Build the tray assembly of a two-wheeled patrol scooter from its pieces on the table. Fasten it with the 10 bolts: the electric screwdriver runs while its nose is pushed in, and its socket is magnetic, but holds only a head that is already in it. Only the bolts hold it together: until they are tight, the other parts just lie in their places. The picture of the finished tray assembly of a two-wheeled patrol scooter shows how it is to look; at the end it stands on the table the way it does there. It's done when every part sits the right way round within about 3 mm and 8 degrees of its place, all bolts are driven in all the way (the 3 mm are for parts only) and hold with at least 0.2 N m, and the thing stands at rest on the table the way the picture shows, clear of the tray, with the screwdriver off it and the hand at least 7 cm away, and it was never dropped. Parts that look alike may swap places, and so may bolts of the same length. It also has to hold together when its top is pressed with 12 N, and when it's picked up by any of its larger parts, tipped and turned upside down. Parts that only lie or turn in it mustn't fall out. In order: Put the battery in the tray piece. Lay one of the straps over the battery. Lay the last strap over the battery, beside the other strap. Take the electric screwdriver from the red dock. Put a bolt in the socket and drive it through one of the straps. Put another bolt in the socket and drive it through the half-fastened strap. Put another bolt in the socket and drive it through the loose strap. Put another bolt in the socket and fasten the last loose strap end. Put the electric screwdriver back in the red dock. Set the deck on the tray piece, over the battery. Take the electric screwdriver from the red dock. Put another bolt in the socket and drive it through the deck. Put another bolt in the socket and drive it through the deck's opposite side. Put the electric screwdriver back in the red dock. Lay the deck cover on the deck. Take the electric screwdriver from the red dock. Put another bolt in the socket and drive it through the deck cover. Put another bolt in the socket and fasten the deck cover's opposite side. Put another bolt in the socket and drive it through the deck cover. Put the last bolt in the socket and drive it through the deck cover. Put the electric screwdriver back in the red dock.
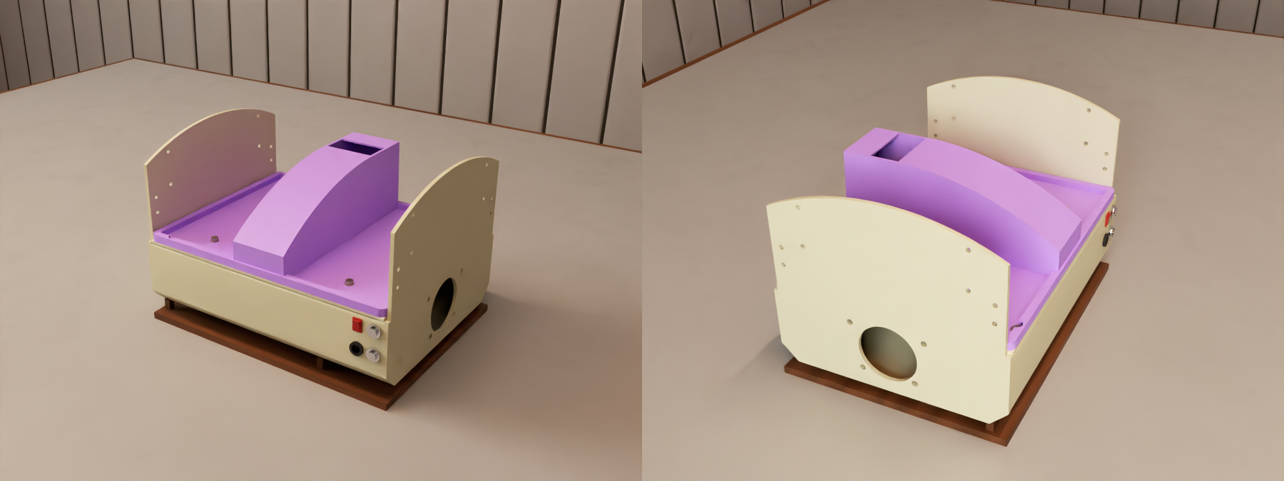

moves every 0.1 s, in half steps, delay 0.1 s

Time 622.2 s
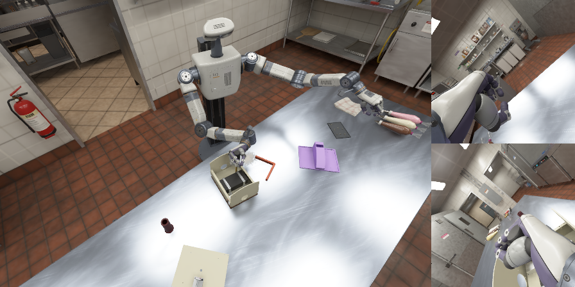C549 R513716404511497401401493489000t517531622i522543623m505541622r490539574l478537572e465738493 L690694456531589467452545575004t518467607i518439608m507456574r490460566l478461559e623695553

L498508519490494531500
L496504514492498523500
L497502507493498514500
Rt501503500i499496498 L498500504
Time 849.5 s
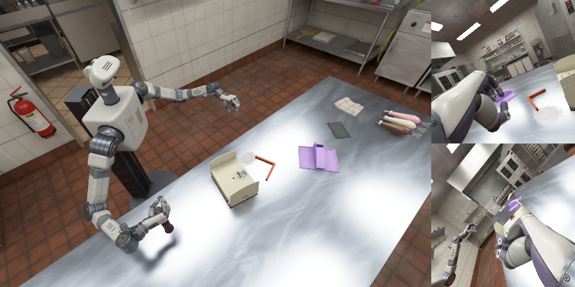C549 R424716362511501599599497489000t515531622i521539621m504534618r490538575l478537573e331742363 L515711498537575445436564543003t517466607i518440608m506457574r490460566l479461559e417726570

R504432506
R506428507t503516495e505478471
R514428504
R524434505
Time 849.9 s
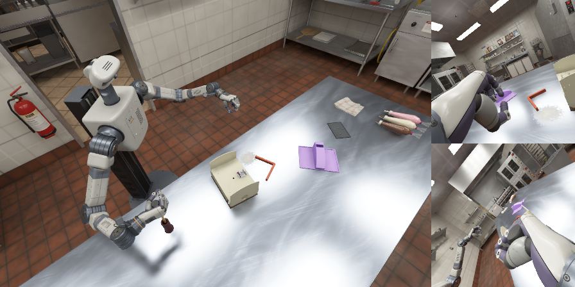C549 R426701363511501599599497489000t515531622i521539621m504534618r490538575l478537573e333738357 L515711498537575445436564543003t517466607i518440608m506457574r490460566l479461559e417726570

R543438507501498498500
R560442513i495487491
R573444514500498500500
R578448517500498500500e561458451
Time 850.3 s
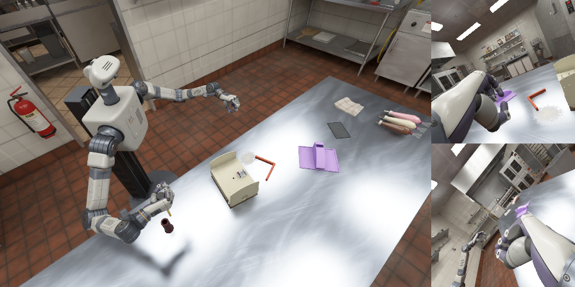C549 R438686365509500600600496491000t515531622i521538621m504534618r490538575l478537573e344731346 L515711498537575445436564543003t517466607i518440608m506457574r490460566l479461559e417726570

R578450517501498498500
R577454514
R569460513500500500500
R558468512500500500500
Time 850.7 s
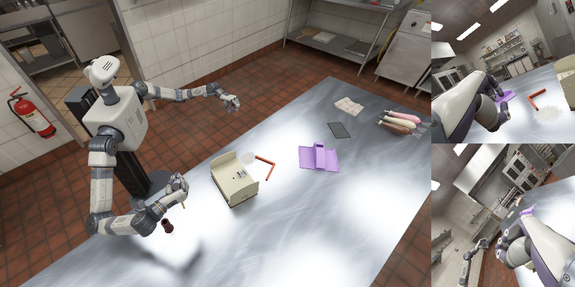C549 R453677368507499600600496493000t515531622i521538621m504534618r490538575l478537573e355724339 L515711498537575445436564543003t517466607i518440608m506457574r490460566l479461559e417726570

R540478508500500500500
R524486505
hold
R504498502
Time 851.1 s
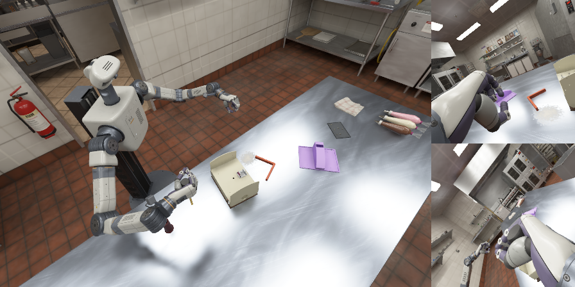C549 R461673369506498600600496494000t515531622i521538621m504534618r490538575l478537573e364719337 L515711498537575445436564543003t517466607i518440608m506457574r490460566l479461559e417726570

R500498500
hold
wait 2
Ri495487491 B501501499
B503503496
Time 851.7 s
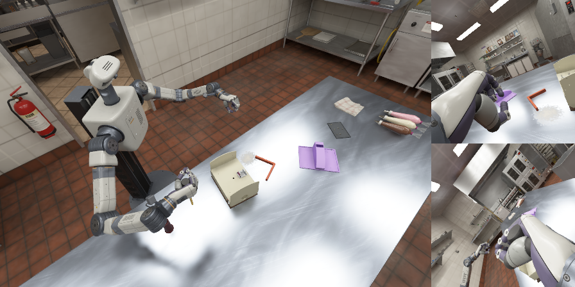C549 R461673369507498600600496493000t515531622i521538621m504534618r490538575l478537573e364719337 L515711498537575445436564543003t517466607i518440608m506457574r490460566l479461559e417726570

B506506490
B510511483
B515515477
B519519472
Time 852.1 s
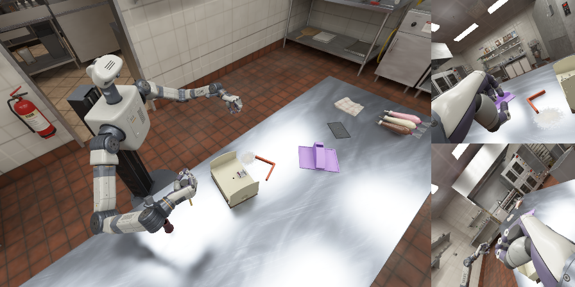C549 R460673368510498599599496489000t515531622i520538621m504534618r490538575l478537573e363719338 L519711495535575443438564546003t517466607i518440608m506457574r490460566l479461559e423726570

B521524467
B524529461
B527533457
B529538453
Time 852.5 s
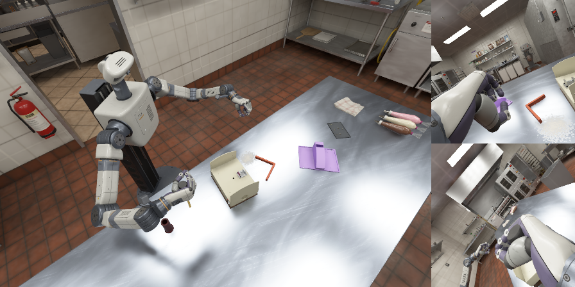C549 R461673366521498598598496479000t515531622i520538621m504534618r490538575l478537573e361719346 L533711486529575440443564552003t517466607i518440608m506457574r490460566l479461559e443726571

B530543448
B531547444
B532553441
B531557439
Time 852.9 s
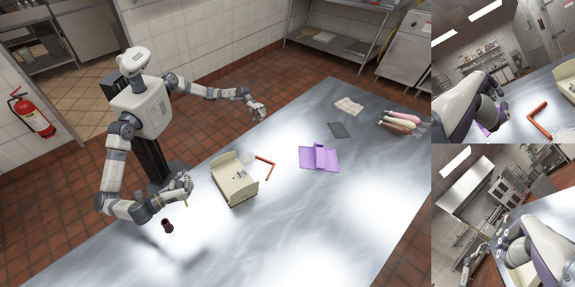C549 R459673366537498593593496463000t515531622i520538621m504534618r490538575l478537573e358719362 L550711473518575436452564561003t517466607i518440608m506457574r490460566l479461559e475726571

B529562436
B527565434
B525566434
B521568434
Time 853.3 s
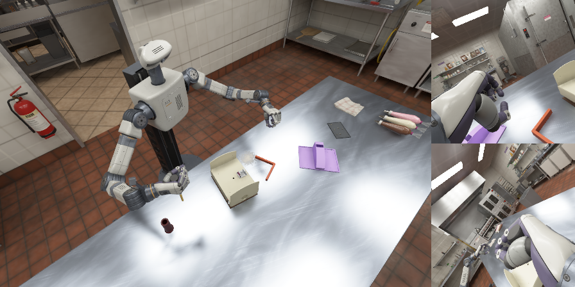C549 R456673372554498584584496446000t515531622i520538621m504534618r490538575l478537573e356719387 L566711459506575434465564569003t517466607i518440608m506457574r490460566l479461559e511726569

B517570433
B514570433
Rt502516495 B511570434
B506568436
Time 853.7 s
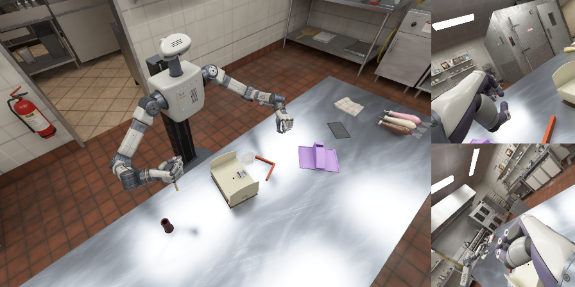C549 R451673384570498571571496430000t515531622i520538621m504534618r490538575l478537573e356719418 L576711447492575434480564574003t517466607i518440608m506457574r490460566l479461559e545726565

B502565438
B500561441
B497557445
B495552448
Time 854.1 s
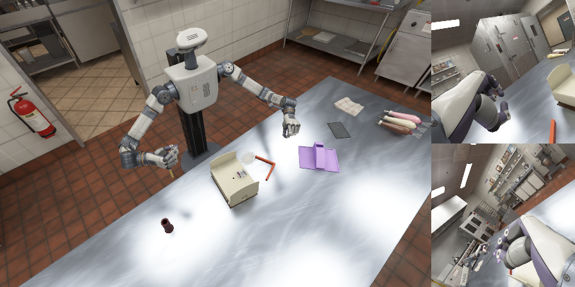C549 R445673400582498557557496418000t515531622i520538620m504534618r490538575l478537573e358719451 L579711438480575437494564577003t517466607i518440608m506457574r490460566l479461559e572726560

B494547452
B492541457
R498500499 B492537461
B493531467
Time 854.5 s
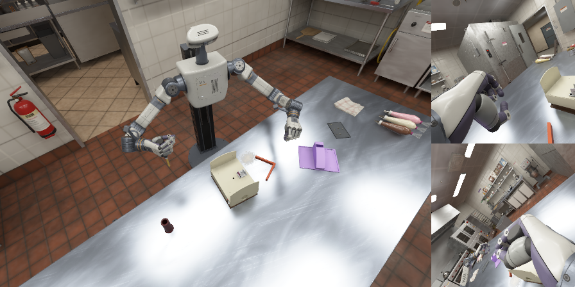C549 R439673415589498545545496411000t515531622i520538620m504534618r490538575l478537573e361719479 L578711434471575440505564577003t517466607i518440608m506457574r490460566l479461559e589726555

B493525472
B494519478
B495514484
B497509490
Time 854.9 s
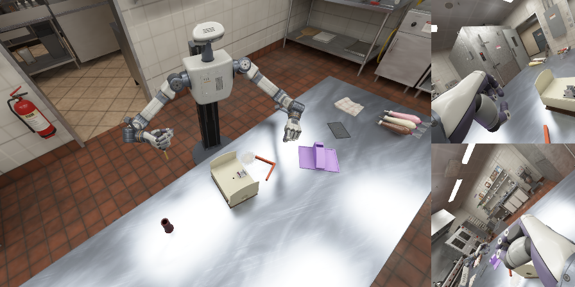C549 R436673425593498537537496407000t515531622i520538620m504534618r490538575l478537573e364719498 L575711432466575443512564576003t517466607i518440608m506457574r490460566l479461559e598726551

hold
hold
hold
hold
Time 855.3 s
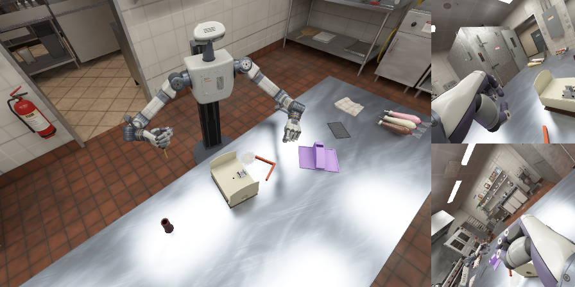C549 R436673425593498536536496407000t515531622i520538620m504534618r490538575l478537573e365719499 L575711431466575443512564576003t517466607i518440608m506457574r490460566l479461559e599726551

hold
hold
hold
hold
hold
